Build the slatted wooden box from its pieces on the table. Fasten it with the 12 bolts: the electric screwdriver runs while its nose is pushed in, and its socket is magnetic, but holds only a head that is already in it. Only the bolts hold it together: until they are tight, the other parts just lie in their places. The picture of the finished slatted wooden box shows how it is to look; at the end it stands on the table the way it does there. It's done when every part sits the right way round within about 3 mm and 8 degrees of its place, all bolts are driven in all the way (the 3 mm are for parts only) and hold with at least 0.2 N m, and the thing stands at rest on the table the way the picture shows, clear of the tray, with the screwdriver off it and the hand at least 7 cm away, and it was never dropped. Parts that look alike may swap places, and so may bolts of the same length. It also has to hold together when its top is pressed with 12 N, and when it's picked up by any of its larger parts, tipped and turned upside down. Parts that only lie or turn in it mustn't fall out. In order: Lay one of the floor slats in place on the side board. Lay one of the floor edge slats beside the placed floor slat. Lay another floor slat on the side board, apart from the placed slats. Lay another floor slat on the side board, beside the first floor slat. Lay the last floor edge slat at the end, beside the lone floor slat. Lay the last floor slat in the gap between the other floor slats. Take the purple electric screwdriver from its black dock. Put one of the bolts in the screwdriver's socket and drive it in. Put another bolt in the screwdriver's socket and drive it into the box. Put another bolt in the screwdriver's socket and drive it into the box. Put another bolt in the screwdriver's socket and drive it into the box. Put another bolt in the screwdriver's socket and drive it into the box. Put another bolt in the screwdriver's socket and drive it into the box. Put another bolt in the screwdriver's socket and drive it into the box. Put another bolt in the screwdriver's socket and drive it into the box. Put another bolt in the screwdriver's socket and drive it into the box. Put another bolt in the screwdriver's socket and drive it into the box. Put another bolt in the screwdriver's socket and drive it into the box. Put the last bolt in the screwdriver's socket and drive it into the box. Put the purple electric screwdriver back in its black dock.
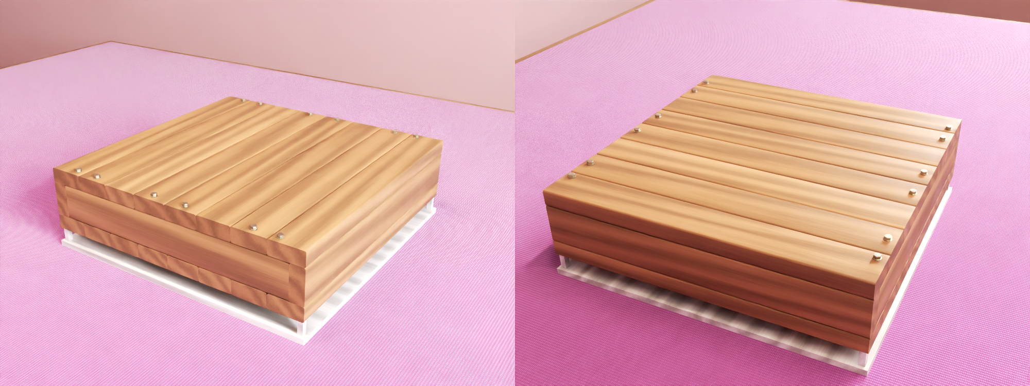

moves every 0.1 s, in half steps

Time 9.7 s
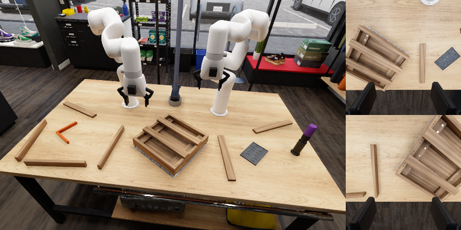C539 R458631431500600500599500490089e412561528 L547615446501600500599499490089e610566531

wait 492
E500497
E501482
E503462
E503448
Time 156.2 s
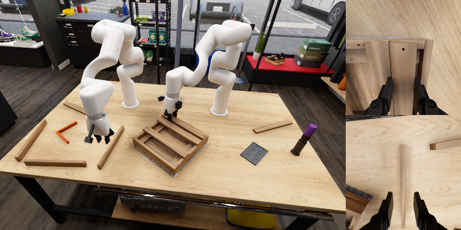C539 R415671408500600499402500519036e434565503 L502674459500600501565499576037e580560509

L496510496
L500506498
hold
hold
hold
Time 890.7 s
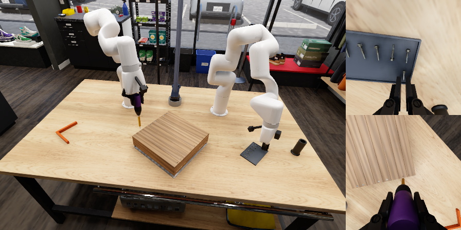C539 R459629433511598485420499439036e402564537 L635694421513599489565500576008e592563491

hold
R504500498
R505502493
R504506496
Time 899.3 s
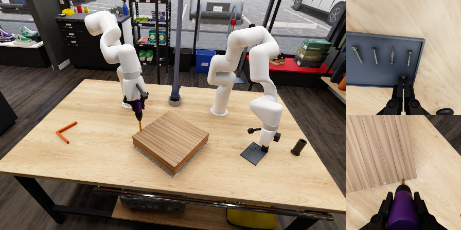C539 R459637432512598484420500439036e403563536 L635697420513599489567499574002e592564487

hold
hold
hold
hold
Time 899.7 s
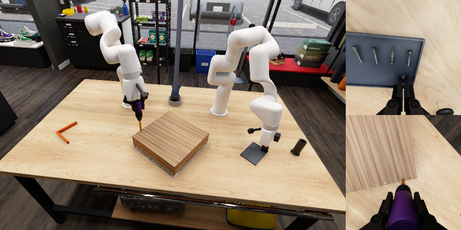C539 R459637433512598484420500439036e403563536 L635697420513599489567499574002e592564487

hold
hold
hold
hold
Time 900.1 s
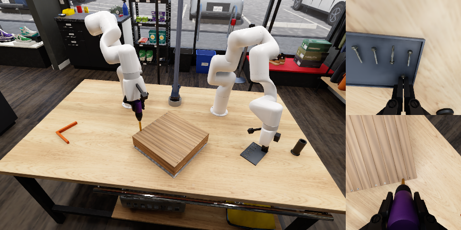C539 R459638433512598484420499439036e403563536 L635697420513599489567499574002e592564487

L498500502
R498510502 L494500505500500502500
L492500505505500506500
R500512502 L494502505511500511500
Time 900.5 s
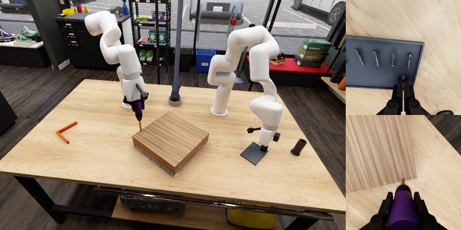C539 R459638432512598484420500439036e403563536 L634697420512599490567500574002e592564488

L496504502514500515500
R500512502 L500508502516500516500
L500510500512500515500
R498512502 L500508500507500507500
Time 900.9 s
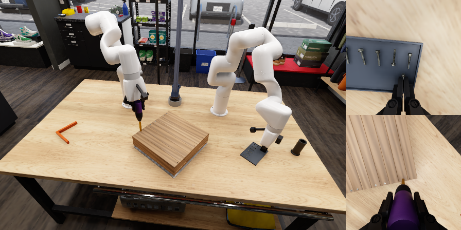C539 R459638432511598484420499439036e404563536 L634697420501600499567500574002e594566485

R498512502 L498510502
hold
R498512502 L498504502
L496496502
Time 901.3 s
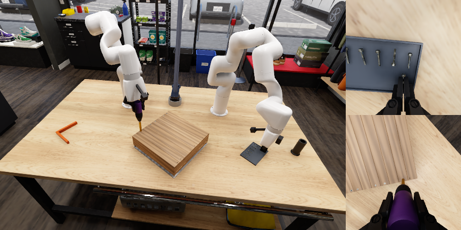C539 R459638432512598484420500439036e404563536 L634697420500600500567499574002e594566484

R498512502 L484482504504496504500
R500512504 L470464501511490507500
R500514504 L450456499519482512500
L426456502528474521500
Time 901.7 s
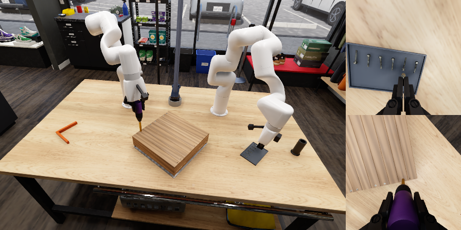C539 R459639432511598484420499439036e404563536 L626691421494599509560496580002e593564489

L408460504533470527500
R498512502 L394464505534466533500
L384466506534462539500
R498514502 L384464506534460541500
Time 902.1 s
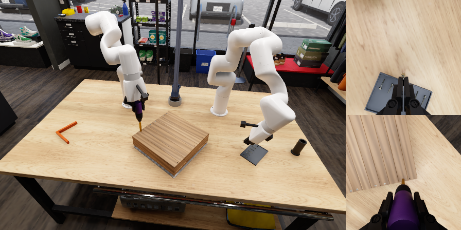C539 R459639432511598484420499439036e404563536 L604683422467590527540488591002e592565487

L386460506531460543500
L386462504527462545500
R500512504 L388464502523462548500
L381464500521460550500
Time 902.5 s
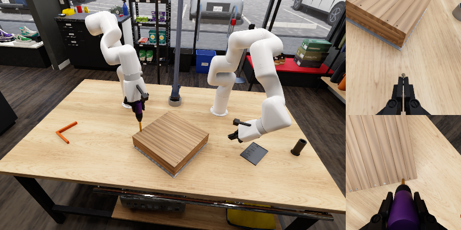C539 R459639432511598484421499439036e404563536 L584677423438573529522480596002e592566484

L384464502517458550500
L384466506513460551500
L388468506509460551500
L384466502508458553500
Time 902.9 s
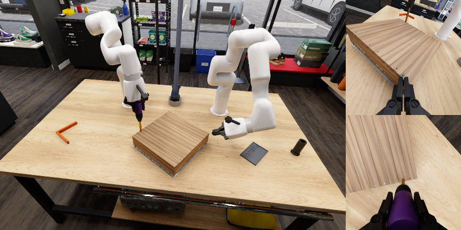C539 R459639432511598484420499439036e404563536 L556669424409539512501473596002e591565485

L389466498503462548500
L393468497500466542500
L405474496498472534500
L423482496499480524500
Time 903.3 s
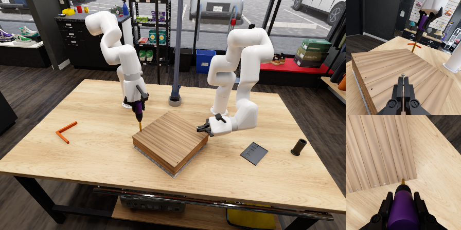C539 R459639432511598484420499439036e404563536 L536662423401513491488472595002e589565486

L441490494499488514500
L459498496
L478502498
L490502501500498500500
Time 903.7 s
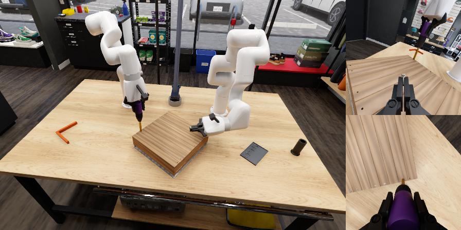C539 R459639432511598484420499439036e404563536 L528662423401509488486471595002e587565485

hold
L500500500
hold
hold
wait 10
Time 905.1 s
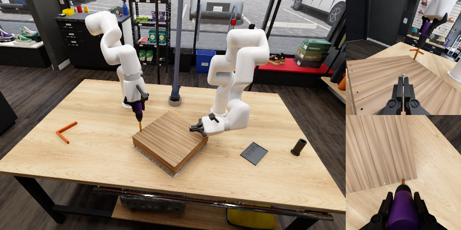C539 R459639432511598484420499440036e404563536 L528662423401509487485471595002e587565486

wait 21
R500506502
R500498502
R504486502
R510474501
